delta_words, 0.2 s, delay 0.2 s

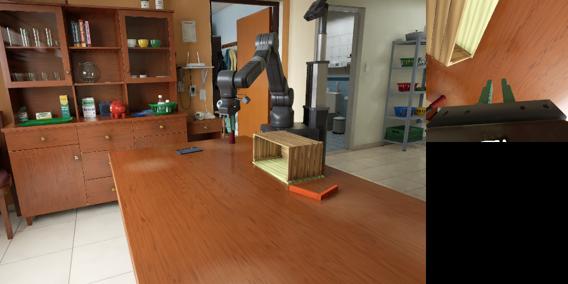R 77 238 1247, 7 97 23, -53 23 -82, 20. Base. Camera 1210, -1 23 97, 100 3 0

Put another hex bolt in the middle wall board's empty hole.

R left 73 down 11 away 61 tipaway 7 cw 14 tipleft 6 B500500500
